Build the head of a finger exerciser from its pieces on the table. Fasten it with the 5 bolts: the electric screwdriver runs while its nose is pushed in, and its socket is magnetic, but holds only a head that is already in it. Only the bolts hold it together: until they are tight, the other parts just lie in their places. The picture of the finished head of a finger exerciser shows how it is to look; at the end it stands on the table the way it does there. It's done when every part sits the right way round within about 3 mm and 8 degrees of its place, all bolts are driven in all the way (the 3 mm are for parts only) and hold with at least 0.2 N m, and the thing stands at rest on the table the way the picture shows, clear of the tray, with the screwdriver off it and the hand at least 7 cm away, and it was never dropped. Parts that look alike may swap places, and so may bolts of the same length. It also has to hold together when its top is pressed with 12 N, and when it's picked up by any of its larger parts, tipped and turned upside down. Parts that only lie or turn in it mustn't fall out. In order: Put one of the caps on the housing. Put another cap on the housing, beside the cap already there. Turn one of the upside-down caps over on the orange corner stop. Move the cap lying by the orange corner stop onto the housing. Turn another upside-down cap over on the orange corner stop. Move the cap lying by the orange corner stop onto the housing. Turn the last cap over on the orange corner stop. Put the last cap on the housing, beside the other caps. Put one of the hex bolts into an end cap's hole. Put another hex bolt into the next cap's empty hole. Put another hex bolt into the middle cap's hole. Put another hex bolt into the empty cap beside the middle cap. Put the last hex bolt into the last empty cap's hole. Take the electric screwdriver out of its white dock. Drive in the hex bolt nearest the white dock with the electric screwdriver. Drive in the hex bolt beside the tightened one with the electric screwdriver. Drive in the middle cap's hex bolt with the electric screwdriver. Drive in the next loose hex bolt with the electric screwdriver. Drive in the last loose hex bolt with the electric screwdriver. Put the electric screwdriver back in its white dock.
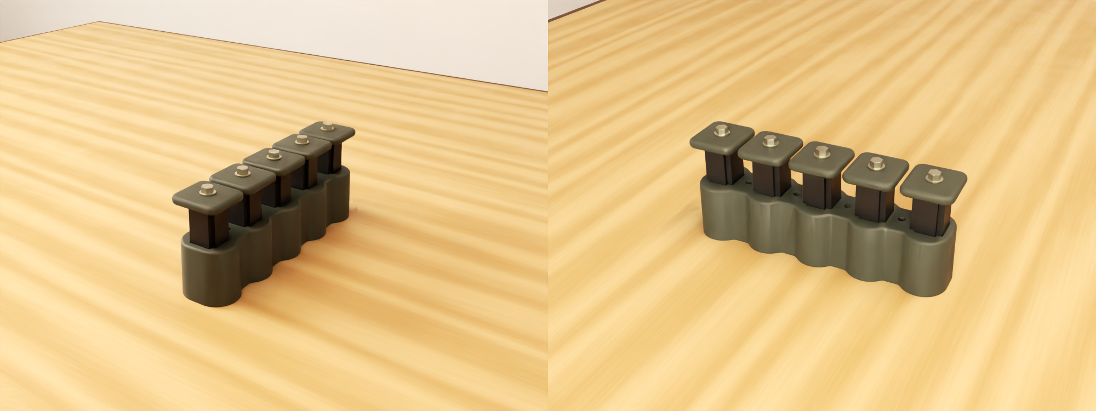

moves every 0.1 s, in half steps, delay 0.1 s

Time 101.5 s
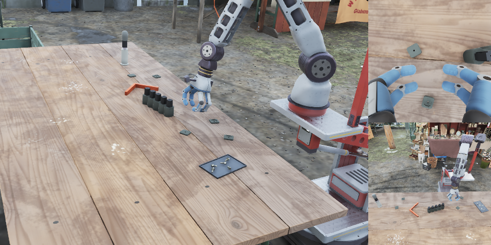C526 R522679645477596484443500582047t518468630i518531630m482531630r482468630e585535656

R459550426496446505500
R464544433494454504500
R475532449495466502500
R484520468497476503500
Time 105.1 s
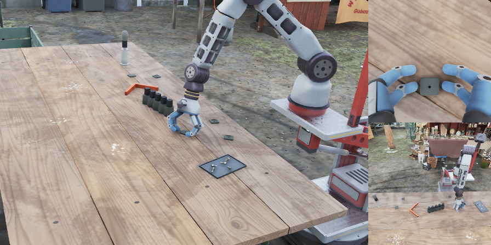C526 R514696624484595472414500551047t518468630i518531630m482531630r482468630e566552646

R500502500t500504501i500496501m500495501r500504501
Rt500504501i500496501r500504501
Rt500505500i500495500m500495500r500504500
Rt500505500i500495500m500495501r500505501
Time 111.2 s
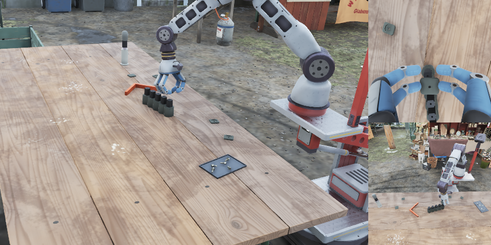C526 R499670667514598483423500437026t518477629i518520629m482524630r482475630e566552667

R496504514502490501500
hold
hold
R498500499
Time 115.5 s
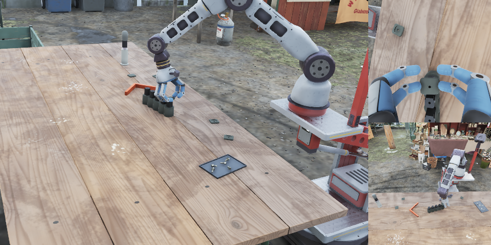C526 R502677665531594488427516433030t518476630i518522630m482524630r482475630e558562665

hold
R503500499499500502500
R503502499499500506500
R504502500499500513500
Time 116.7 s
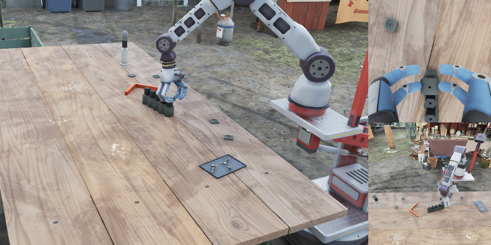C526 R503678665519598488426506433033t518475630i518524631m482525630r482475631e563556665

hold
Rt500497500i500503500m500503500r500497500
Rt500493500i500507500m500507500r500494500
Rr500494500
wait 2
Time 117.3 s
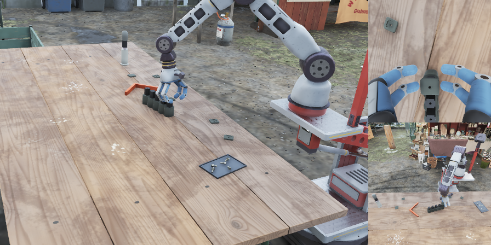C526 R503678665519597488426506433045t518469630i518530631m482530630r482470630e563556665

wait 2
R500498500
R499492502
R498484504500500504500
R496478505499500508500
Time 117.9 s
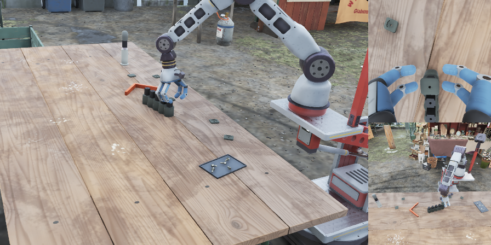C526 R503677665519597488426506433047t518468630i518531631m482531630r482469630e563556665

R495476506499500508500
R491478509499500506500
R491484509499500506500
R494490508
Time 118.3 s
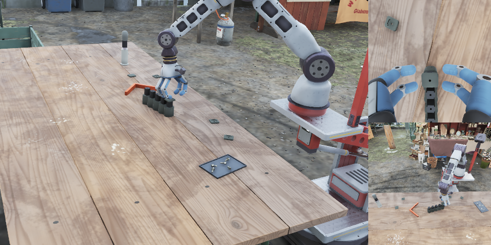C526 R502673666514598488426502433047t518468630i518531631m482531630r482469630e566552666

R498496504
hold
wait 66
R501500498 B500499500
R502500496 B500498500
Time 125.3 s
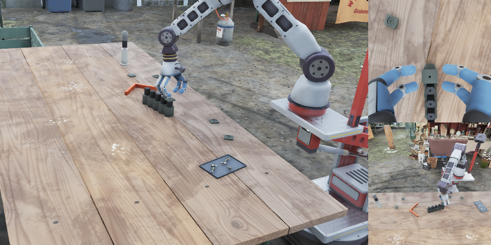C526 R501672667512598487426501433047t518468630i518531631m482531630r482469630e567552666

R502500495 B500497500
R502500495 B500497500
R502500495 B500497500
R503500493 B500496500
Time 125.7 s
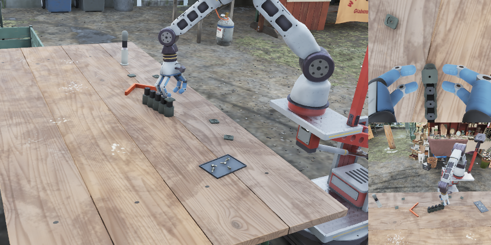C526 R501671667512598487426501433047t518468630i518531631m482531630r482469630e567551667

R504500491 B500496500
R505500489 B500495500
R505500489 B500494500
R505500489 B500493500
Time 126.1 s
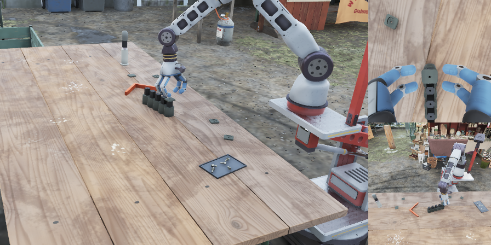C526 R501671667512598487426501433047t518468630i518531631m482531630r482469630e566551667

R506500487 B500493500
R507500485 B500493500
R507500485 B500493500
R508500486 B500492500
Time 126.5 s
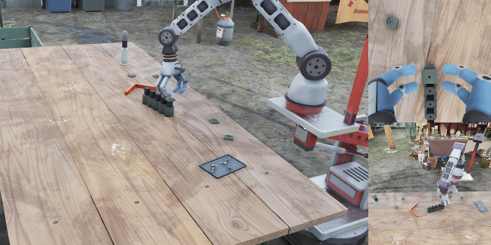C526 R501672667512598487426501433047t518468630i518531631m482531630r482469630e566550668

R509500484 B500491500
R507500484 B500490500
R508500482 B500490500
R509500480 B500489500
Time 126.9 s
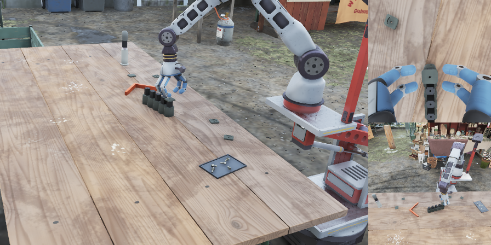C526 R501672667512598487426501433047t518468630i518531631m482531630r482469630e565549670

R509500480 B500489500
R509500480 B500489500
R512500479 B500488500
R513500477 B500487500
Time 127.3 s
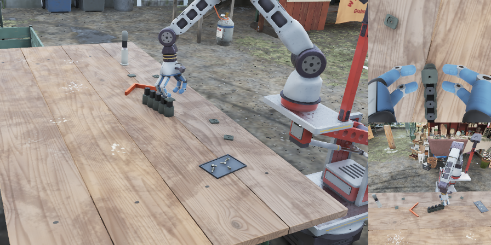C526 R501672667512598487426501433047t518468630i518531631m482531630r482469630e564548672

R511500476 B500487500
R512498474 B500487500
R512500474 B500487500
R512500474 B500486500
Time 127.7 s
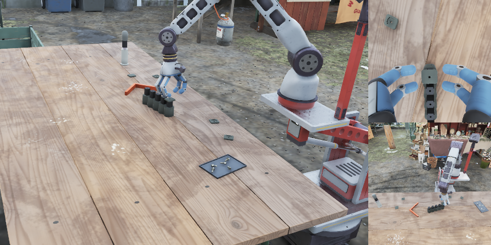C526 R501671667512598487426501433047t518468630i518531631m482531630r482469630e563546675

R512500474 B500486500
R514500473 B500485500
R515500472 B500485500
R515500472 B500484500
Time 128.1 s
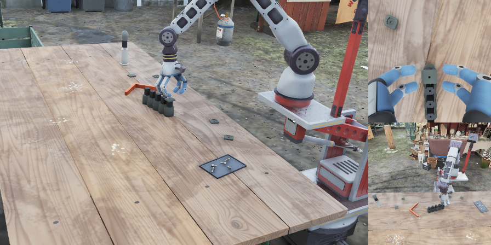C526 R501672667512598487426501433047t518468630i518531631m482531630r482469630e562545677

R512498473 B500484500
R513500471 B500483500
R514500469 B500483500
R516500470 B500483500
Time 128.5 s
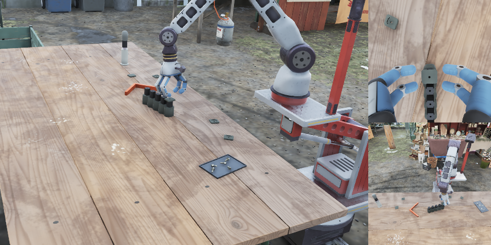C526 R501671667512598487426501433047t518468630i518531631m482531630r482469630e561544679

R516500470 B500483500
R517500468 B500483501
R515500467 B500483500
R515500467 B500483500
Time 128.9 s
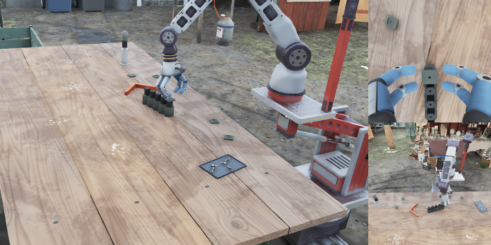C526 R501672667512598487426501433047t518468630i518531631m482531630r482469630e559542682

R516500470 B500482500
R517500468 B500481500
R515500467 B500481500
R516500465 B500482500
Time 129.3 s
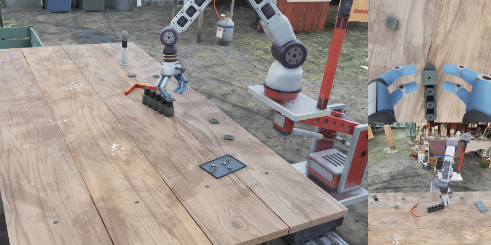C526 R501671667512598487426501433047t518468630i518531631m482531630r482469630e558541685

R516500465 B500482500
R517500466 B500481500
R517500466 B500481500
R517500466 B500481500
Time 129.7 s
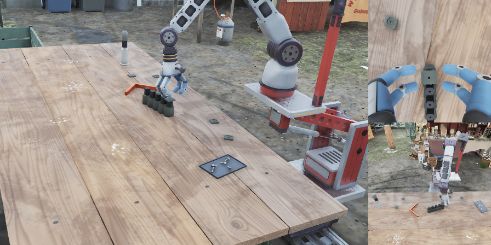C526 R501672667512598487426501433047t518468630i518531631m482531630r482469630e556541689

R516500465 B500481500
R516500465 B500481500
R517500466 B500481500
R517500466 B500481500
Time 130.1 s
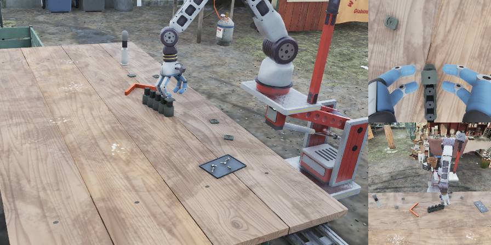C526 R501671666512598487426501433047t518468630i518531631m482531630r482469630e554540692

R517500466 B500481500
R516500465 B500481500
R516500465 B500481500
R516500465 B500481500
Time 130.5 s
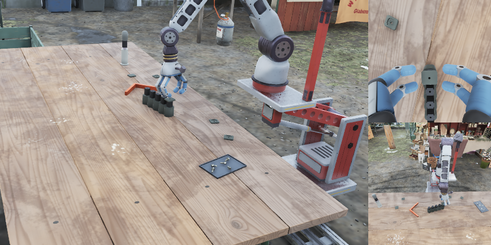C526 R501671666512598487426501433047t518468630i518531631m482531630r482469630e553539695

R517500466 B500482501
R517500466 B500482501
R517500468 B500482500
R515500467 B500481499
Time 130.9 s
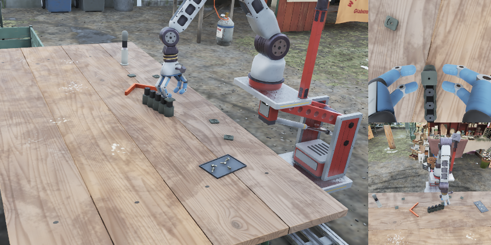C526 R501671666512598488426501433047t518468630i518531631m482531630r482469630e551539698

R515500467 B500482500
R517500468 B500482500
R517500468 B500482500
R517500468 B500482500
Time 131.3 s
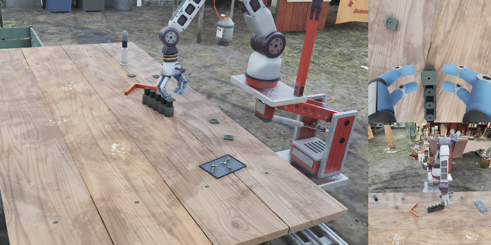C526 R501671666512598487426501433047t518468630i518531631m482531630r482469630e549539702

R515500467 B499483500
R516500470 B499483500
R515500472 B500483500
R513500471 B501483500
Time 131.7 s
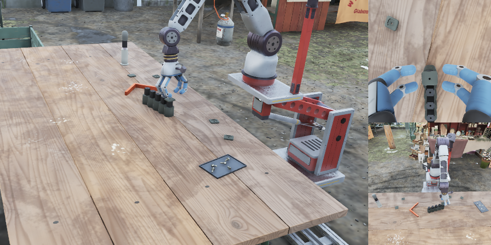C526 R502671666512598487426501433047t518468630i518531631m482531630r482469630e548539705

R514500469 B500484500
R513500471 B500484500
R515500472 B500485500
R512500473 B500485500
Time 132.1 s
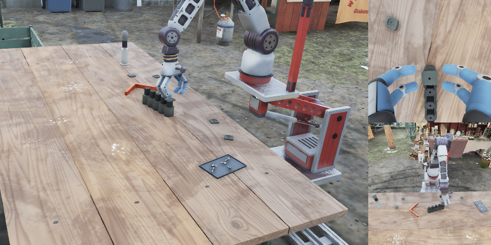C526 R501671666512598488426501433047t518468630i518531631m482531630r482469630e547539708

R514498473 B500485500
R512500474 B500485500
R512500474 B500486500
R512500474 B500487500
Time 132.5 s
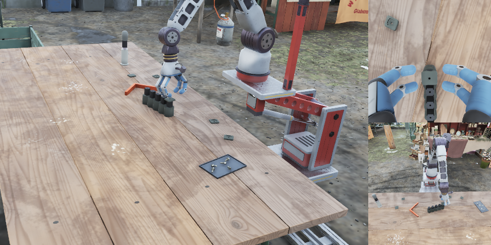C526 R501671666512598488426501433047t518468630i518531631m482531630r482469630e545539711

R512500474 B500487501
R513500477 B500487500
R512502479 B500487500
R511500481 B500488500
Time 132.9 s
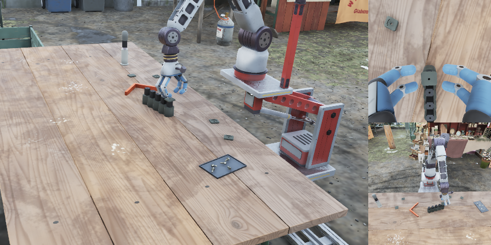C526 R501671666512598488426501433047t518468630i518531631m482531630r482469630e544540713

R509500480 B500489500
R509500480 B500489500
R509500480 B500489500
R508500482 B500490500
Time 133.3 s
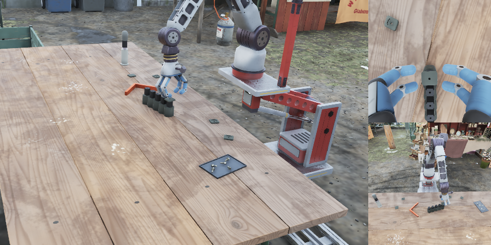C526 R501672666512598488426501433047t518468630i518531631m482531630r482469630e543540715

R508500482 B500491500
R507500484 B500491500
R507500484 B500491500
R508500488 B500492500
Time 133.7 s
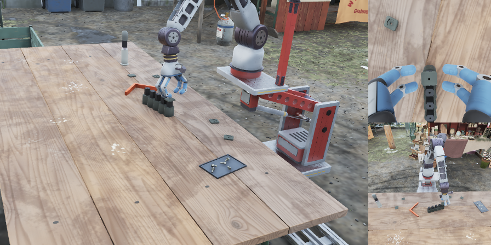C526 R501672666512598487426501433047t518468630i518531631m482531630r482469630e542541716

R508500488 B500493500
R506500487 B500494500
R506500487 B500494500
R505500489 B500494500
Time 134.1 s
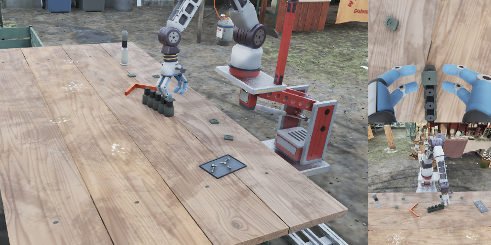C526 R501671666512598487426501433047t518468630i518531631m482531630r482469630e541541718

R504500491 B500495500
R503500493 B500495500
R503500493 B500496500
R502500495 B500496500
